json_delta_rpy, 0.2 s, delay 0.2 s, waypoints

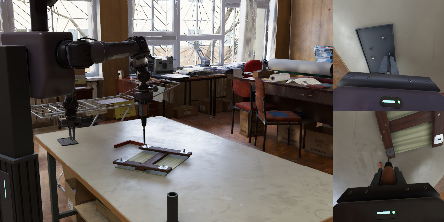R 601 -117 214, 0 0 -100, -100 0 0, 34. L 480 346 28, 0 0 -100, 78 -63 0, 7. Base. Camera -931 -1360 651, 80 57 -21, 58 -82 0

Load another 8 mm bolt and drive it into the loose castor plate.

{"right": {"grip": 0.01}, "left": {"position": {"x": 0.0, "y": 0.0, "z": -4.0}, "rotation": {"roll": 0.1, "pitch": -0.1, "yaw": -0.2}, "grip": 0.08}, "base": {"forward": 0.0, "left": -0.2, "turn_left": 0.0}}
